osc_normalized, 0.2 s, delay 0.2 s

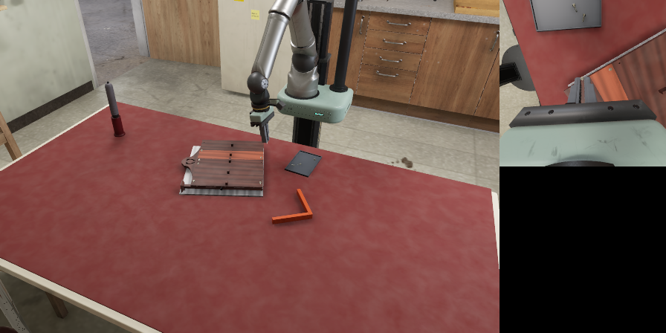R 501 -5 840, 4 18 -98, 100 -8 3, 6. Base. Camera 1688 443 1616, -75 -32 -58, -40 92 0

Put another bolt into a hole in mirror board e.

[0.016, -0.029, -0.071, 0.072, -0.005, 0.015, 1.00, 0.000, 0.000, 0.000]
